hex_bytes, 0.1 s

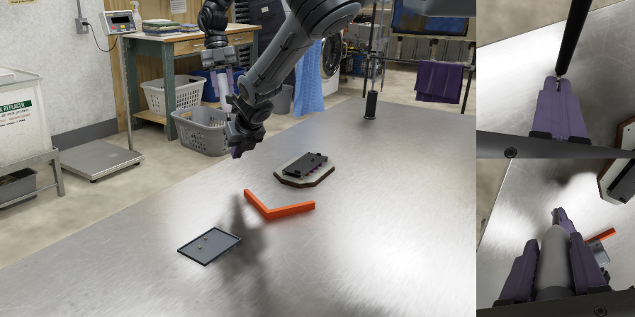R -37 290 1168, 17 90 -39, 99 -14 8, 32. L -4 436 1084, -22 80 56, 93 -1 37, 2. Base. Camera 513, 0 39 92, 100 0 0

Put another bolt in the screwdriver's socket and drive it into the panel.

800800800800800800FFF8137FB800800800800FFF800800800
